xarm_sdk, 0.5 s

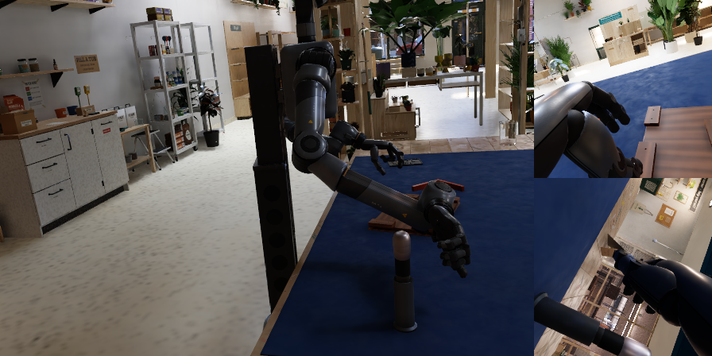R 256 -748 127, -74 -63 -24, 64 -76 3, 0, tips 67 95 79, 27 81 105, 6 84 111, -16 79 105. L 310 3 128, 31 -36 -88, -95 -7 -31, 46, tips 17 -15 124, 26 -78 125, 6 -78 125, -13 -40 67. Base. Camera 38 -1691 576, -10 96 -25, 99 7 -11
right.set_servo_cartesian([256.0, -748.0, 127.2, 172.2, 75.8, 32.5])
right.set_gripper_position(0)
right.move_thumb(67.0, 94.9, 79.1)
right.move_index(27.2, 80.9, 104.6)
right.move_middle(5.6, 84.5, 110.5)
right.move_ring(-15.8, 79.0, 105.3)
left.set_servo_cartesian([310.0, 3.1, 127.6, -160.8, -21.5, -93.1])
left.set_gripper_position(408)
left.move_thumb(16.6, -15.5, 123.7)
left.move_index(26.4, -77.9, 124.5)
left.move_middle(5.6, -78.1, 124.7)
left.move_ring(-13.1, -40.2, 66.6)
base.move(0.0, 0.0, 0.0)

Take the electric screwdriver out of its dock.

right.set_servo_cartesian([205.3, -786.5, 125.2, 172.1, 75.8, 32.5])
right.move_thumb(66.7, 95.4, 78.9)
right.move_index(27.1, 81.0, 104.6)
right.move_middle(5.6, 84.4, 110.5)
right.move_ring(-15.9, 79.2, 105.3)
left.set_servo_cartesian([309.9, 3.1, 127.6, -160.7, -21.5, -93.1])
left.move_thumb(16.4, -15.1, 123.9)
left.move_index(26.5, -77.9, 125.0)
left.move_ring(-13.2, -40.2, 66.3)
